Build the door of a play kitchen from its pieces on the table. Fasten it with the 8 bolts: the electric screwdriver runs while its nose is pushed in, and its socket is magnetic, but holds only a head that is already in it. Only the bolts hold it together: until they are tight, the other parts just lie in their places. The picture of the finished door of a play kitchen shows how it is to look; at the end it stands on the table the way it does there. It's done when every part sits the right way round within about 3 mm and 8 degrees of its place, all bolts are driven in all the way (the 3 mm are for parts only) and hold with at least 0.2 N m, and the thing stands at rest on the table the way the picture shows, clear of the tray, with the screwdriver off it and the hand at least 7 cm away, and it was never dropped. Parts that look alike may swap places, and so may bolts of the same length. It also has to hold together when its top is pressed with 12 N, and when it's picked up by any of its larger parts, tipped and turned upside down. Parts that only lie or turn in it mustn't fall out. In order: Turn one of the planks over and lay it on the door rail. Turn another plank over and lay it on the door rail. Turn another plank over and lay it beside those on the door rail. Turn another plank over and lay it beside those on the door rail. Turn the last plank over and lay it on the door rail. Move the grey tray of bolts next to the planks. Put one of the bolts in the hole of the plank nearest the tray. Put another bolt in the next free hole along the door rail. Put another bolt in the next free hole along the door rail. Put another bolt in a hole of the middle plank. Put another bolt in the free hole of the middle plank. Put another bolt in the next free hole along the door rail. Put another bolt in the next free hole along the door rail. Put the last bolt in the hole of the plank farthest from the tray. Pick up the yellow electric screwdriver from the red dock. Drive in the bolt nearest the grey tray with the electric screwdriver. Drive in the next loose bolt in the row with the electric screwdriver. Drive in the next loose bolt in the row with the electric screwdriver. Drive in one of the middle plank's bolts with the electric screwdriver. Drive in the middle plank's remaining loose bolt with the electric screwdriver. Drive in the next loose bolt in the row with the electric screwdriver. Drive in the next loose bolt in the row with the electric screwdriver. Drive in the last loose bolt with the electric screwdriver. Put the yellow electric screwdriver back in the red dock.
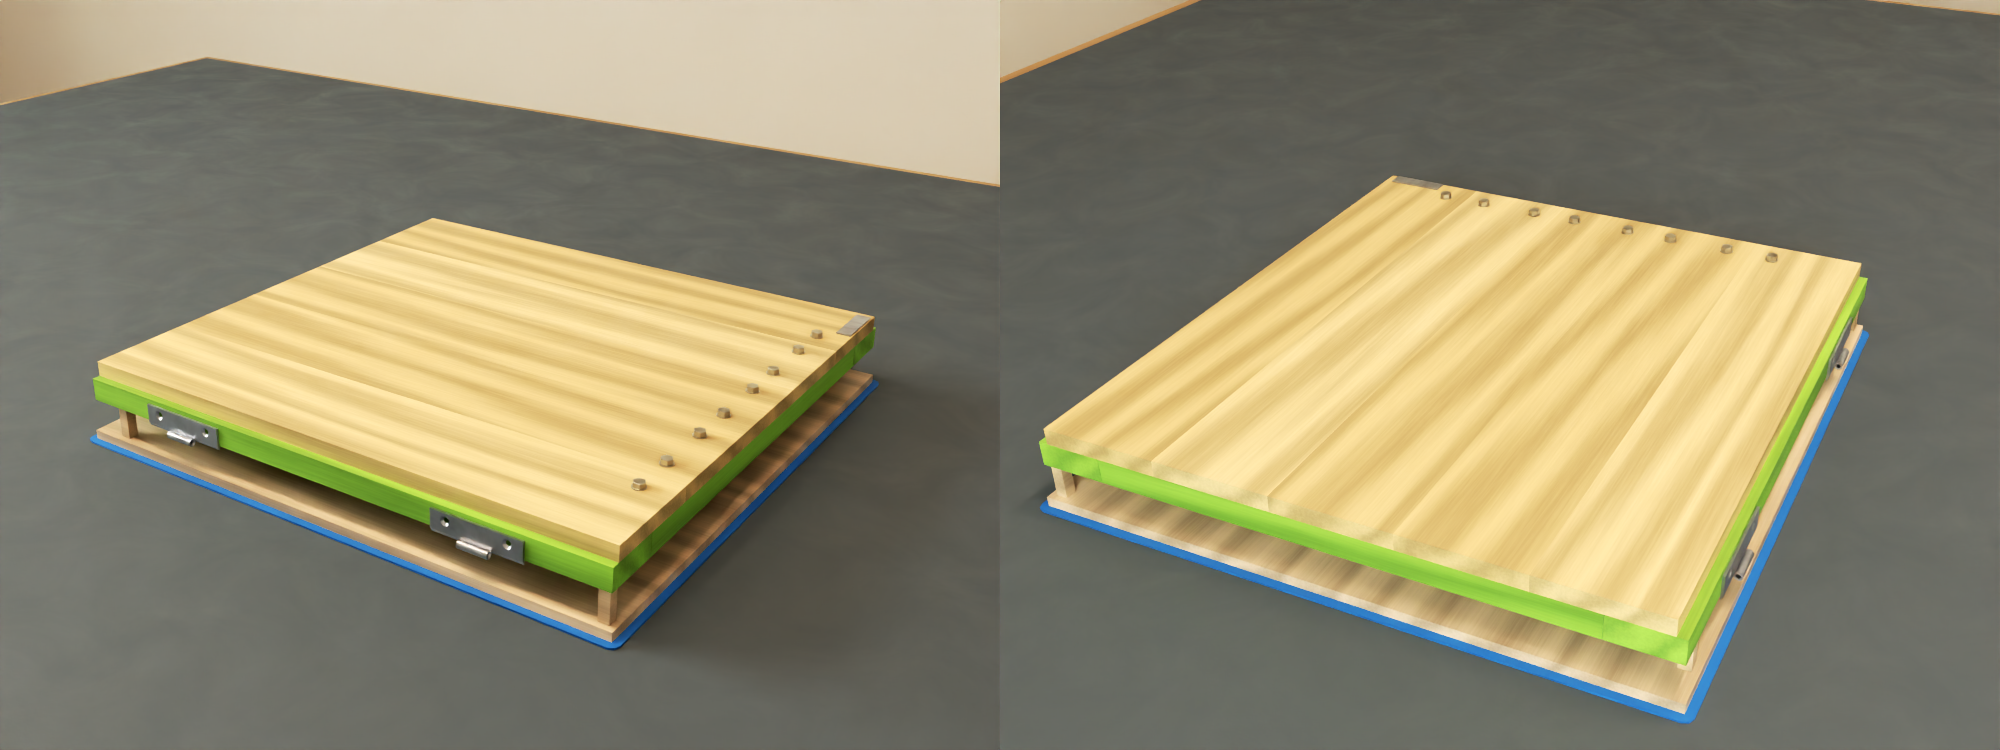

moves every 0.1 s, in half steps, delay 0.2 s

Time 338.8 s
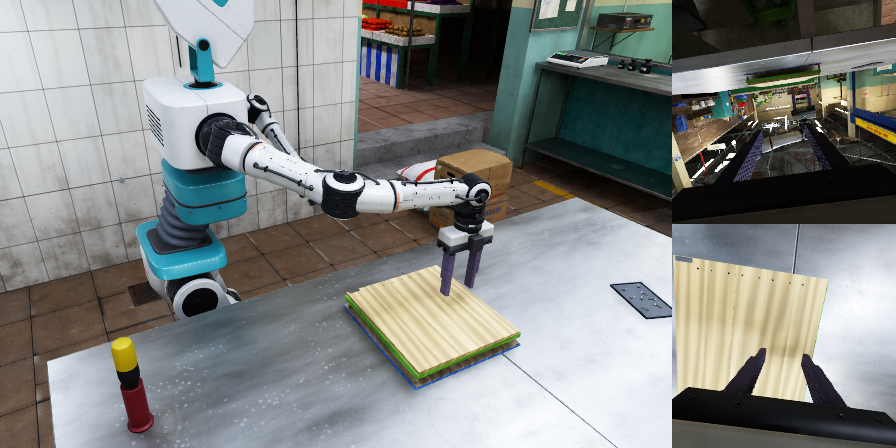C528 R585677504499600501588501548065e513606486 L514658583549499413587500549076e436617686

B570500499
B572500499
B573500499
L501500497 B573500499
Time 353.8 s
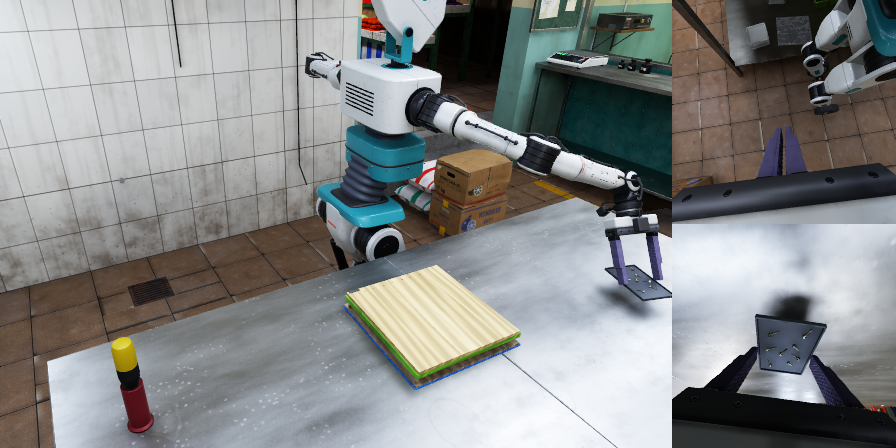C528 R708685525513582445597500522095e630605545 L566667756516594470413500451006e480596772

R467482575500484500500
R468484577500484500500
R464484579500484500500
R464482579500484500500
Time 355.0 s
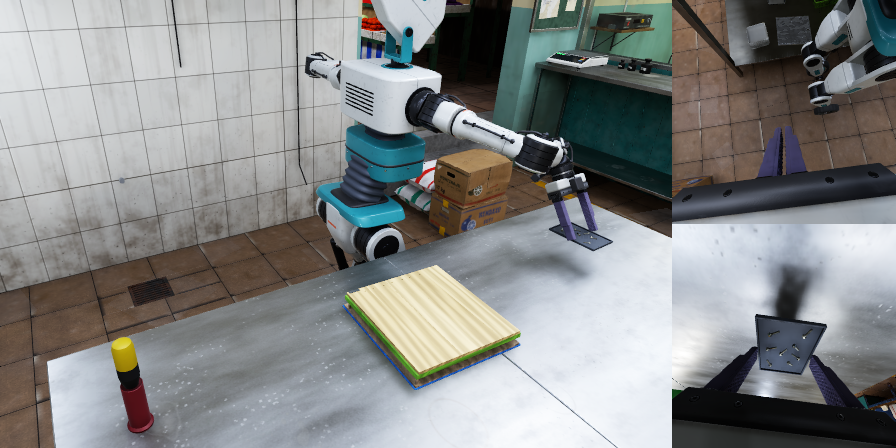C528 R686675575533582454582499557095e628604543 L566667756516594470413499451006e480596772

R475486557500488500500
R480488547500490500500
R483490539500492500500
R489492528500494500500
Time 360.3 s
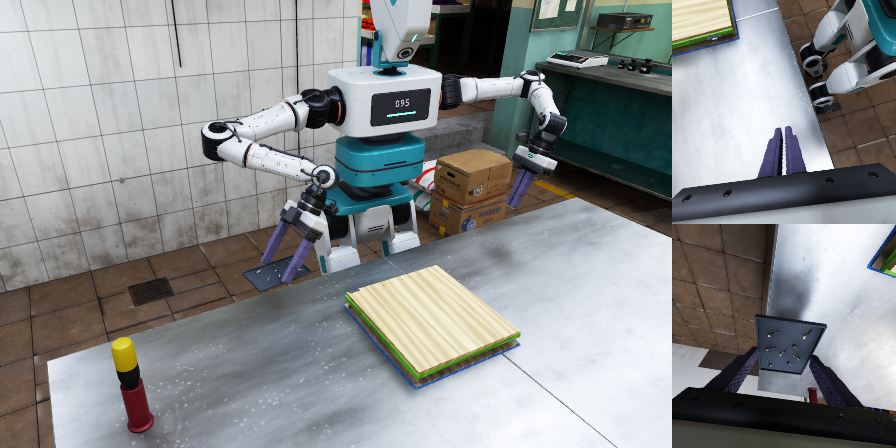C528 R464673509454582467558499418095e426604558 L640667598469594488463500593006e669593680

R530494488498494501500 L511500522500494500500 B500500492
R527494487498494501500 L511500522500496500500
R523494489500494500500 L508500520500496500500
R519492493 L505500513500496500500
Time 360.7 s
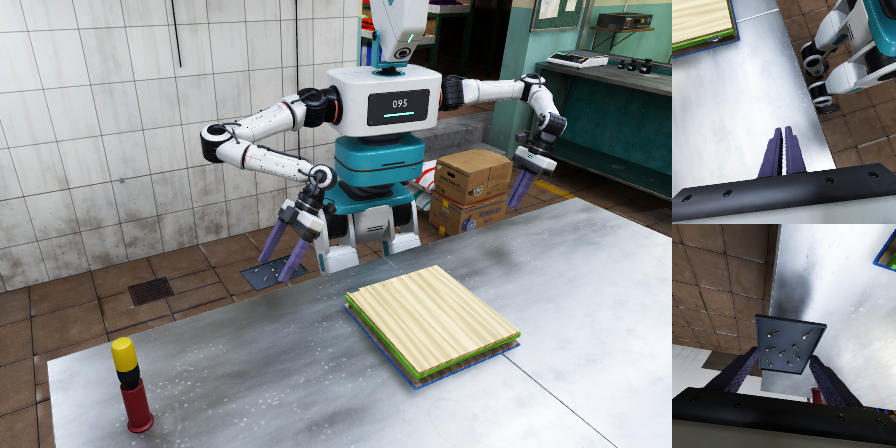C528 R465673509454583467557499418095e426606558 L640666598469594488463500593006e669595681

R510494498498498501500 L503500507
R504494499
hold
R503494501
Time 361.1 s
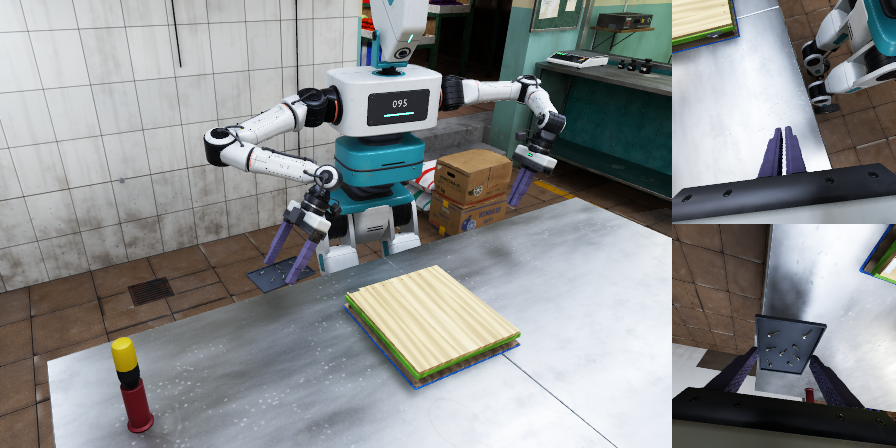C528 R469672507455583466560499420095e429607556 L641666601469594487461500592006e667596684

R503494501501500502500 L501502502
R501494502
hold
hold
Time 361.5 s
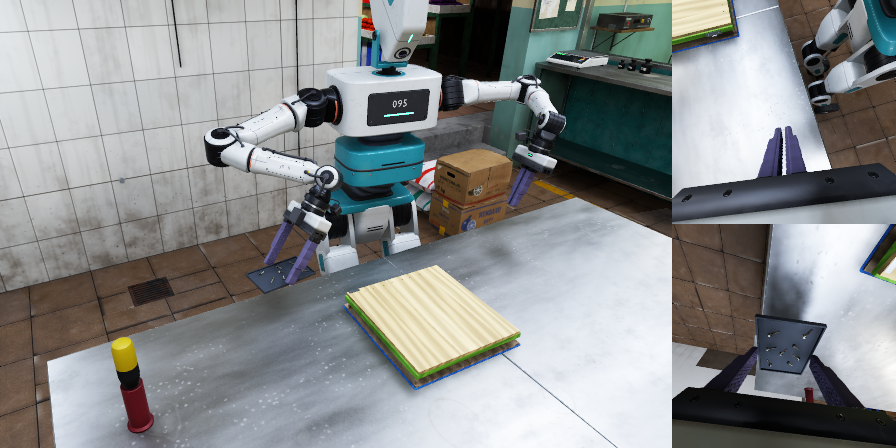C528 R469672507455582466560500420095e429607556 L642667601469594487461500592006e667596684

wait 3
R505494502
R510494503500498500500
R517494506500494500500
R529494508498490501500
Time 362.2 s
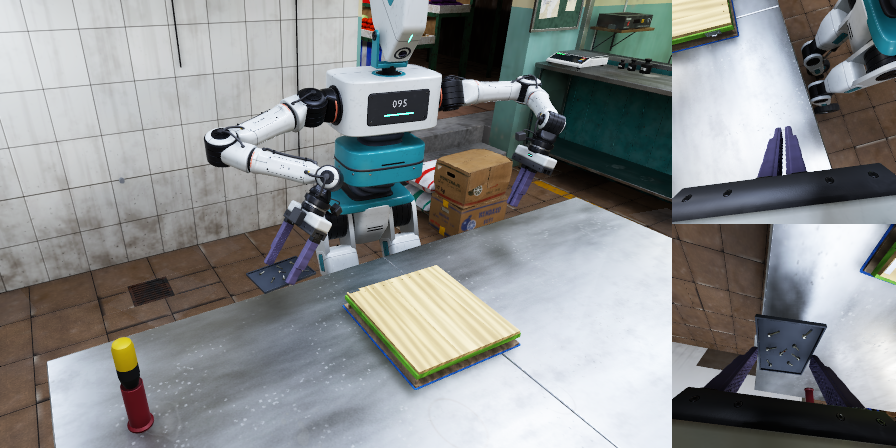C528 R469672508455583466560500420095e429608555 L642667601469594487461500592006e667596684

R543494511498484501500
R558494511500480500500
R568494510501478502500
R575496511500476500500
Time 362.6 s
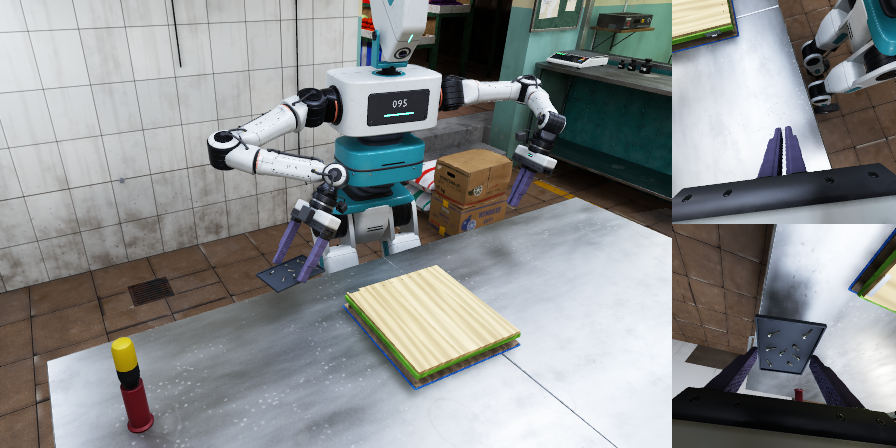C528 R478672509459582461569500428095e433610553 L641667601469594487461500592006e667596684

R579498510500474500500
R583498508500472500500
R585496507500472500500
R585496509500474500500
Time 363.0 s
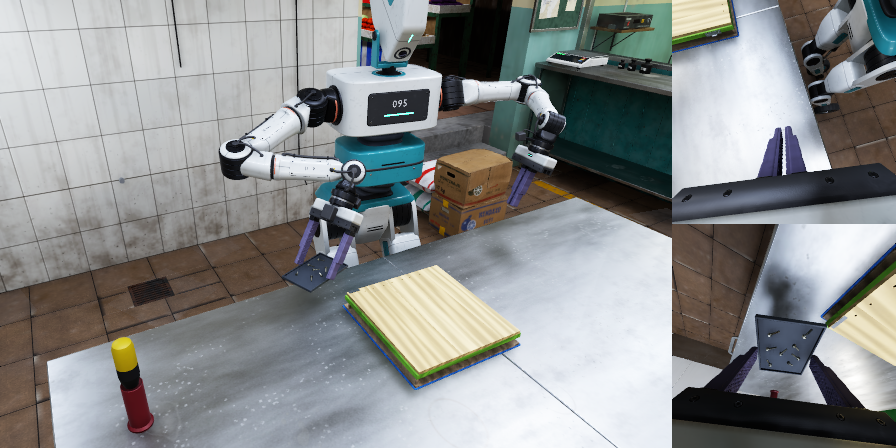C528 R493673511466582455580500440095e440613548 L642667601469594487461500592006e667596684

R585496514500474500500
R585498520499472498500
R584496523499472498500e552506479
R583496525500472500500
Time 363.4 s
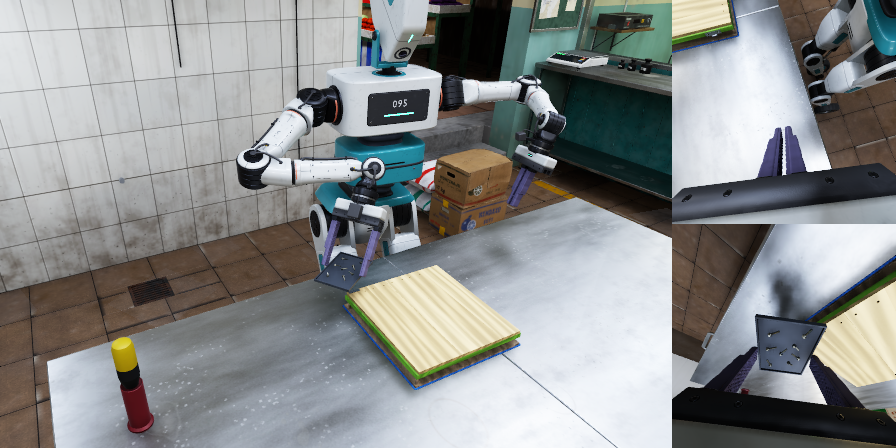C528 R514673514478583448592500461095e454617541 L642667601469594487461500592006e667596684

R583496530500470500500
R580498535500470500500
R579496538500470500500
R579494538499468498500
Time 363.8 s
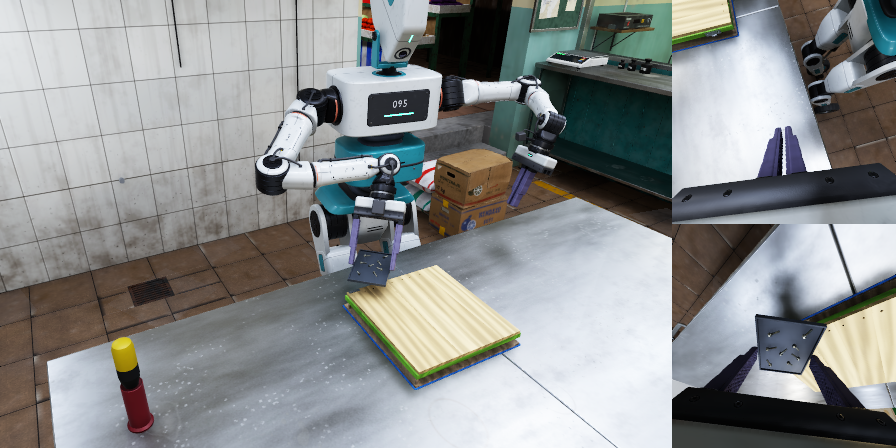C528 R532674520490583445598500482095e466619538 L642667601469594487461500592006e667596684

R577494538499468498500
R576494539498468501500
R577494538498470501500
R577496536500470500500
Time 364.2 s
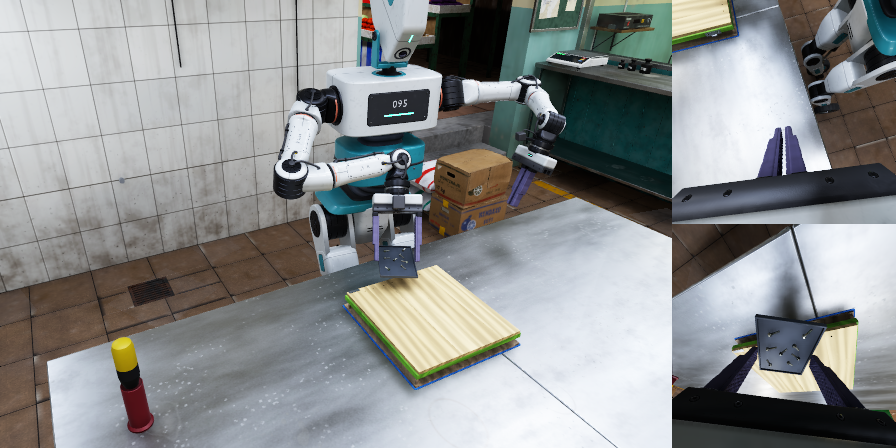C528 R547674527502583444600500503095e475620537 L642667601469594487461500592006e667596684

R576494535502470499500
R578494529499470498500
R582494528499470498500
R582496528500470500500
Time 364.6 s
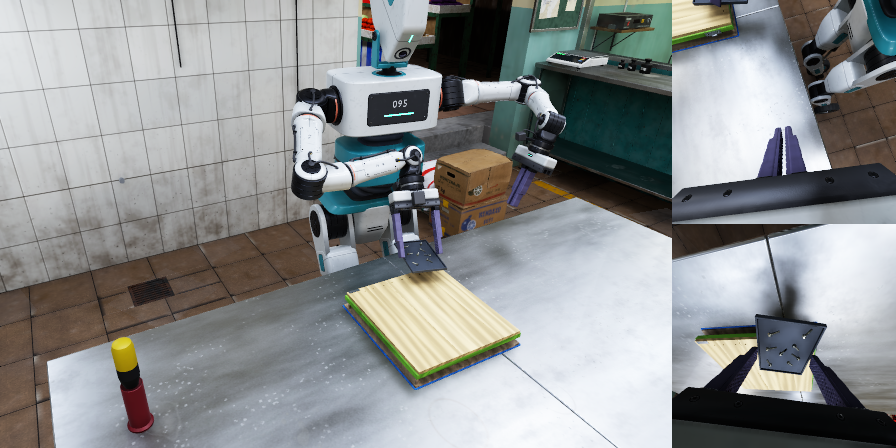C528 R566674535516583446596500529095e489620536 L642667601469594487461500592006e667596684

R582496528500470500500
R582496528499470498500
R582494528499470498500
R580494529499472498500
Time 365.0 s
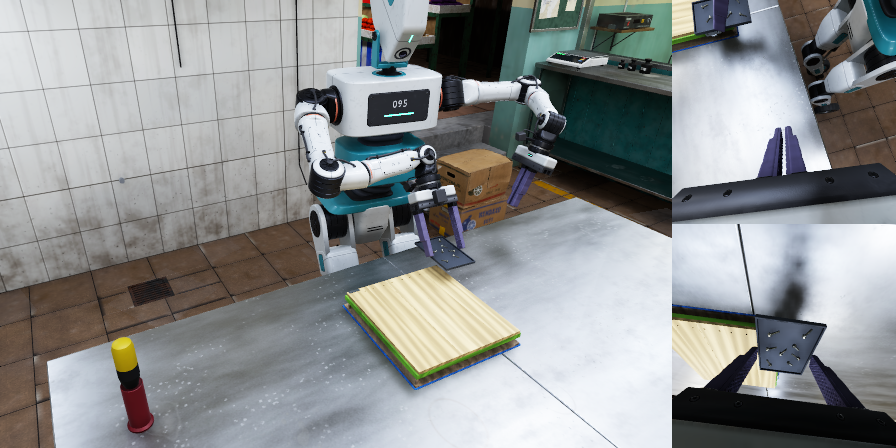C528 R584674541527583451587501550095e500619537 L642667601469594487461500592006e667596684

R573498527499474498500
R561504523499476498500
R548508518499482498500
R536512514499486498500
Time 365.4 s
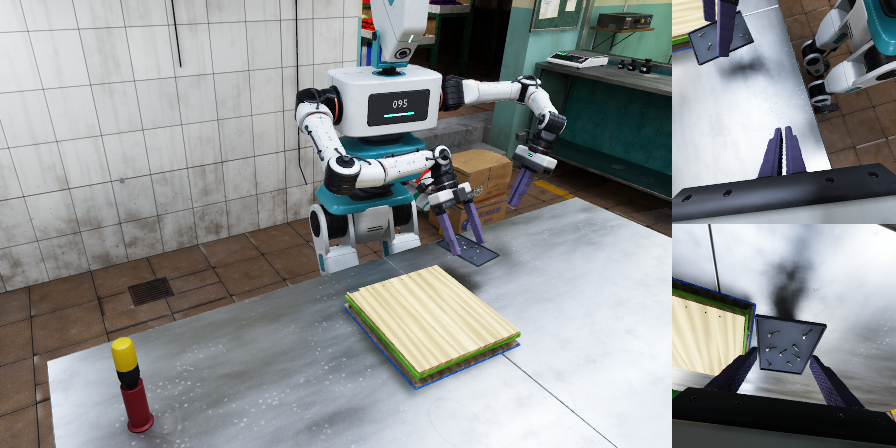C528 R600675546537583458575501566095e509618540 L642667601469594487461500592006e667596684

R523516510500490500500
R509522505
R501526502
R498528501
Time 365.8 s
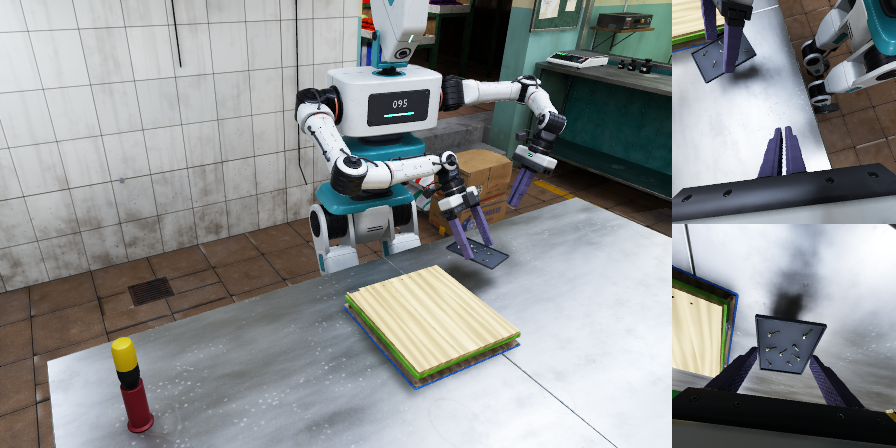C528 R606680548540583461570501572095e512620541 L642667601469594487461500592006e667596684

R498526501
R499526503
R501524502
R501522502
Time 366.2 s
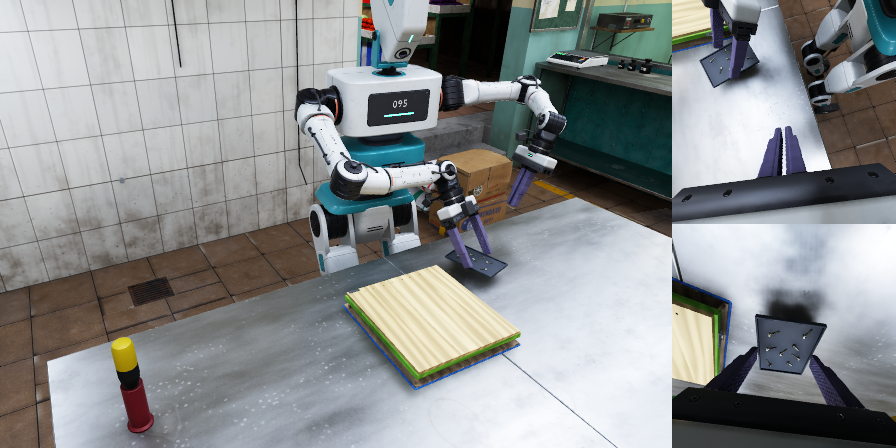C528 R606687548540583461570501572095e511624543 L642667601469594487461500592006e667596684

R500520500
R499514503
R498508501
R499504503
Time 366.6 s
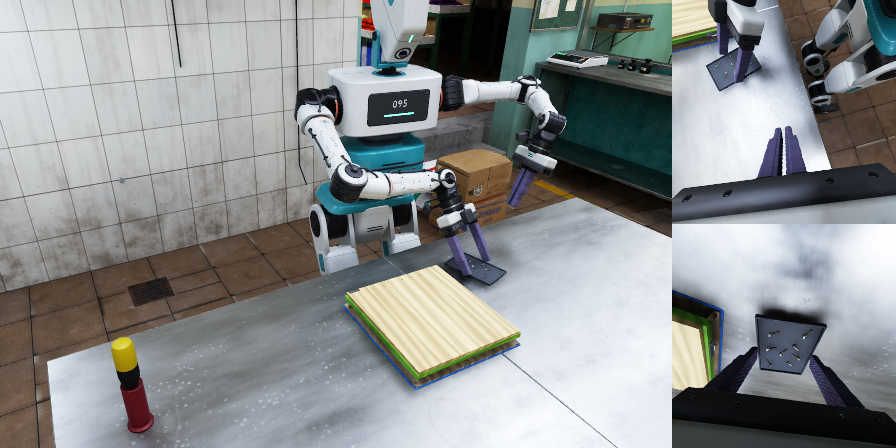C528 R606693548540583461570501572095e511626544 L642667601469594487461500592006e667596684

R501500502
R501500502
R498500501499500498500
R496504501
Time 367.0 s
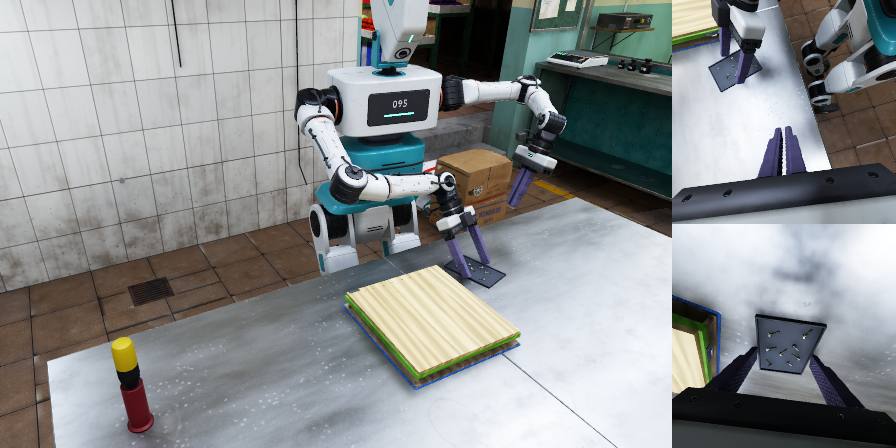C528 R606694548540583461570501572095e511627544 L642667601469594487461500592006e667596684

R498508501500500500516
hold
hold
R495510498
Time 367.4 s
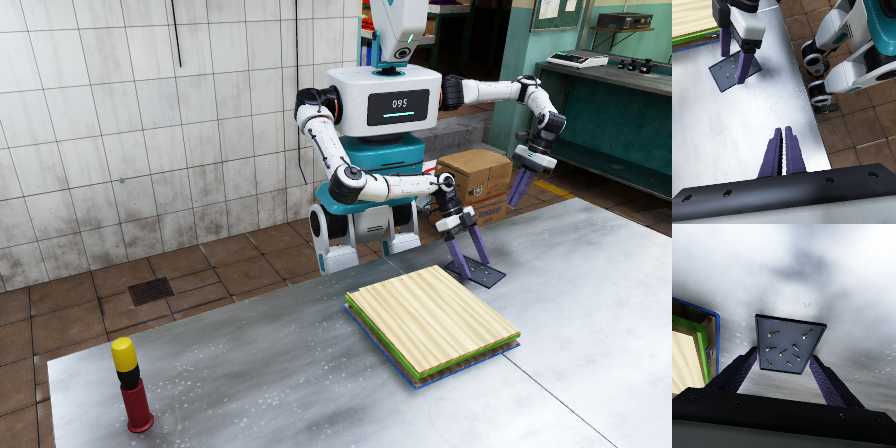C528 R606694548541582461570500572095e511627544 L641667601469594487461500592006e667596684

R493504494
R493494494
R494478496
R498460501
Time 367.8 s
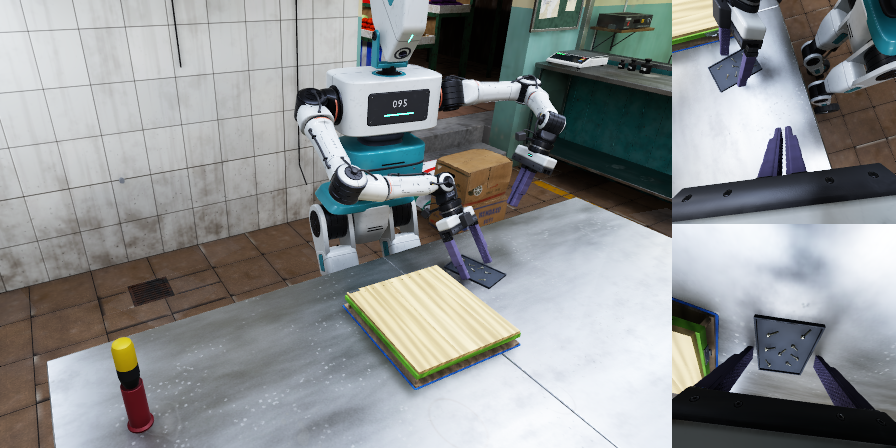C528 R606694548541582461570500572111e511627544 L642667601469594487461500592006e667596684

R498456501
R500466500
R500480500
hold
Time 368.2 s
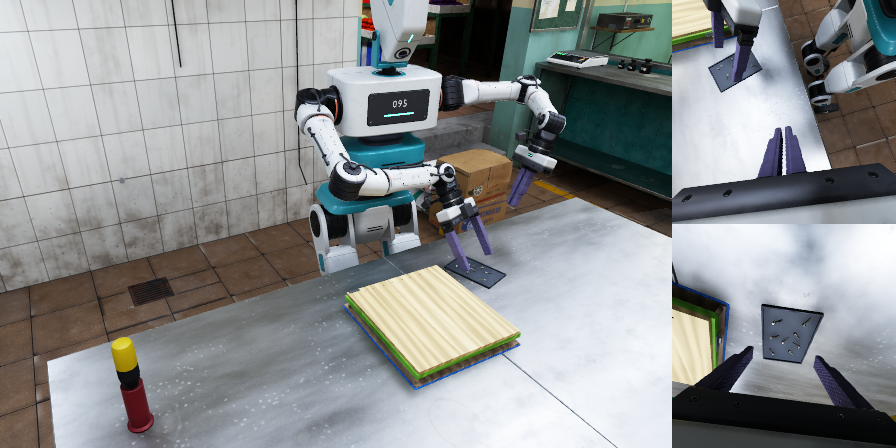C528 R606686548540583461570500572111e511623542 L642667601469594487461500592006e667596684

R500498500
R500500500
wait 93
R500496500 L499500498
R495488498502502499500 L496504489501502497500
R485476495506506498460 L488508475502504493500
